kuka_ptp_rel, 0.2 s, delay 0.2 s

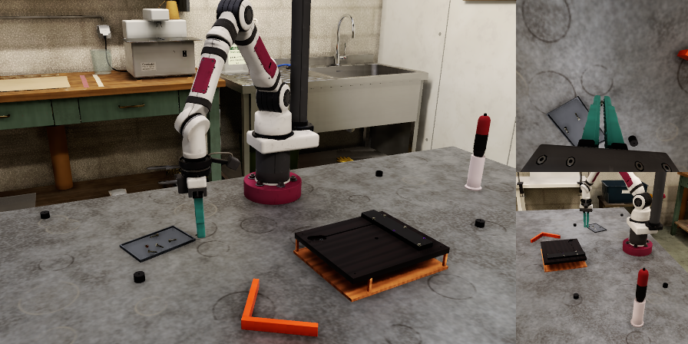R joints 49 38 107 -9 43 43, 257 -292 55, 0 3 -100, 97 -26 0, 6. Camera 1182 -538 537, -87 36 -34, 38 92 0

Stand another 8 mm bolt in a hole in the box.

PTP_REL {A1 -3.94, A2 1.31, A3 -3.34, A4 -1.90, A5 4.55, A6 -10.92}
GRIP(0.3)
